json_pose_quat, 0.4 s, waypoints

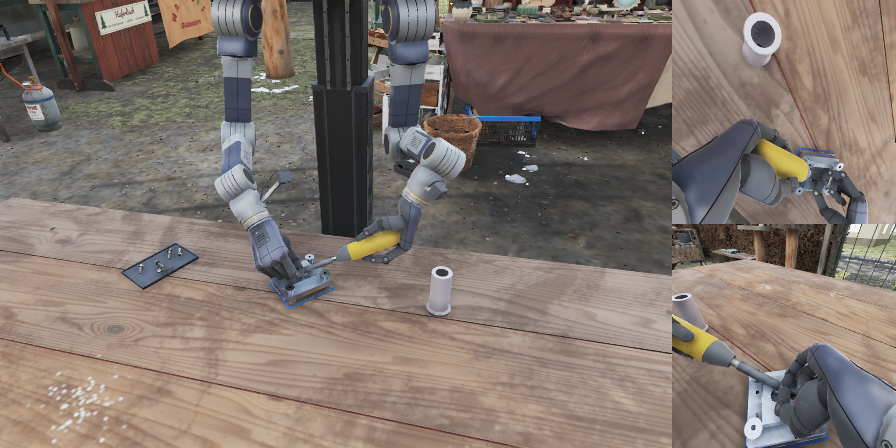R 479 58 37, -19 51 -84, 94 35 0, 0, tips 17 40 106, 19 55 108, 7 45 63, -10 44 56, -21 42 51. L 432 185 94, 32 -89 -32, -13 -38 92, 24, tips 15 -27 124, 23 -66 125, 6 -66 124, -10 -43 56, -21 -42 51. Base. Camera 1216 359 662, -81 -24 -54, -26 96 -4
{"right": {"position": [0.479, 0.058, 0.037], "rotation": [0.235, -0.548, -0.786, -0.163], "gripper": 0.000, "thumb": [0.017, 0.040, 0.106], "index": [0.019, 0.055, 0.108], "middle": [0.007, 0.045, 0.063], "ring": [-0.010, 0.044, 0.056], "little": [-0.021, 0.042, 0.051]}, "left": {"position": [0.432, 0.185, 0.094], "rotation": [0.556, 0.813, 0.036, 0.170], "gripper": 0.024, "thumb": [0.015, -0.027, 0.124], "index": [0.023, -0.066, 0.125], "middle": [0.006, -0.066, 0.124], "ring": [-0.010, -0.043, 0.056], "little": [-0.021, -0.042, 0.051]}, "base": [0.000, 0.000, 0.000]}

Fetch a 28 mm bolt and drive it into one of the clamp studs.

{"right": {"position": [0.478, 0.058, 0.038], "thumb": [0.019, 0.047, 0.103], "index": [0.020, 0.048, 0.104], "middle": [0.007, 0.044, 0.064]}, "left": {"position": [0.432, 0.181, 0.095], "rotation": [0.560, 0.810, 0.033, 0.170], "gripper": 0.009, "thumb": [0.018, -0.051, 0.116], "index": [0.022, -0.051, 0.121], "middle": [0.005, -0.053, 0.119], "ring": [-0.011, -0.043, 0.056]}}
